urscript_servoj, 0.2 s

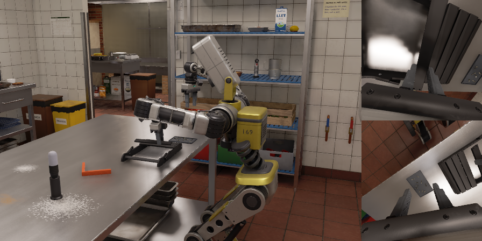R joints 121 64 -88 117 -63 110 -102, 335 -263 237, 0 0 -100, 34 94 0, 50. L joints 103 17 -101 95 -75 69 -101, 418 -32 81, 0 -22 -97, 5 -97 22, 25. Torso joints 268. Base. Camera -395 1649 653, 37 -90 -24, -92 -38 -1
servoj([2.1189, 1.1120, -1.5380, 2.0379, -1.1017, 1.9146, -1.7834]) # right
rq_move(138) # right
servoj([1.7973, 0.2890, -1.7699, 1.6642, -1.3064, 1.1970, -1.7695]) # left
rq_move(196) # left
set_torso([0.268])
set_base([0.000, 0.000, 0.0000])

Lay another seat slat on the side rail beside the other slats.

servoj([1.7904, 0.2644, -1.7620, 1.6478, -1.3128, 1.1943, -1.7944]) # left
rq_move(208) # left
set_base([0.000, 0.000, 0.0001])
